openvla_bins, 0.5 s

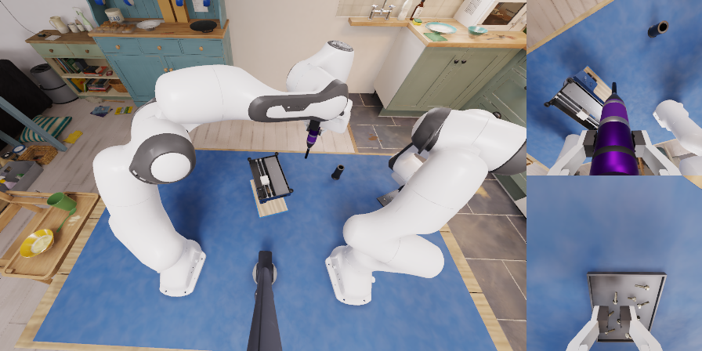R 727 89 972, -1 55 83, 38 77 -51, 12. L 193 -171 703, -1 55 83, 89 39 -25, 37. Camera 901, 0 -55 -83

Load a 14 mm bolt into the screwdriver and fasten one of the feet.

129 133 135 128 132 134 38 128 128 128 128 128 128 0
